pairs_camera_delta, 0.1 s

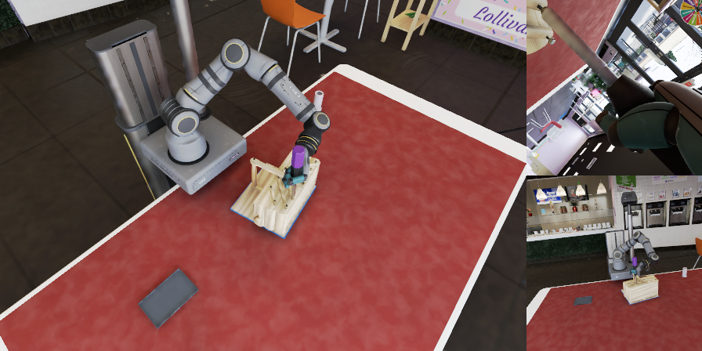R 46 15 853, -88 44 -19, 47 76 -46, 0, tips 31 55 85, 16 28 62, 5 27 61. Base. Camera 946, 1 -61 -79

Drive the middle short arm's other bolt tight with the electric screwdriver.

position x=+0 y=+0 z=+0 rotation rx=+0.0 ry=-0.4 rz=+0.3 thumb thumb_x=-3 thumb_y=+7 thumb_z=-4 index index_x=+1 index_y=+8 index_z=-20 middle middle_x=+0 middle_y=+10 middle_z=-15 | base forward=+0 left=+0 turn_left=+0.0
